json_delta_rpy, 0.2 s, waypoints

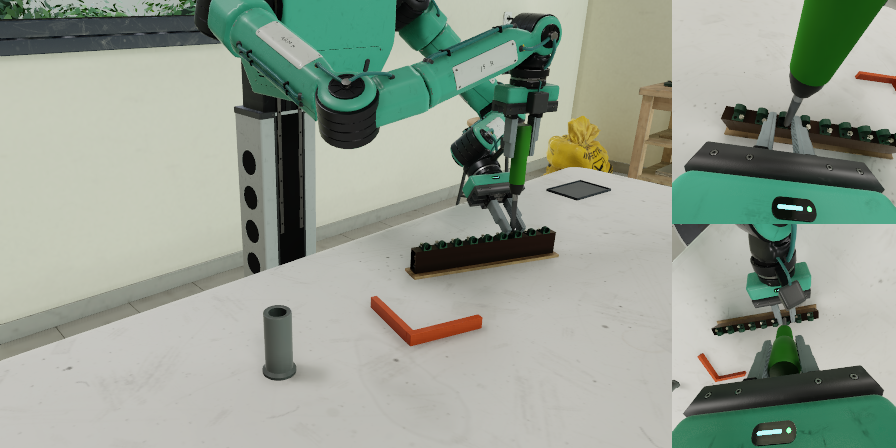R 555 83 222, -1 0 -100, 36 93 0, 34. L 560 86 66, 77 -30 -57, -36 -93 0, 23. Base. Camera 1161 -896 500, -70 61 -36, 65 76 0

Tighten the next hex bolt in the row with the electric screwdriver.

{"right": {"position": {"x": -0.7, "y": -1.3, "z": 21.9}, "rotation": {"roll": 0.1, "pitch": -0.2, "yaw": 0.1}, "grip": 0.22}, "left": {"position": {"x": 0.0, "y": 0.5, "z": -3.2}, "rotation": {"roll": 0.3, "pitch": 0.4, "yaw": 0.0}}, "base": {"forward": 0.1, "left": 0.1, "turn_left": 0.0}}
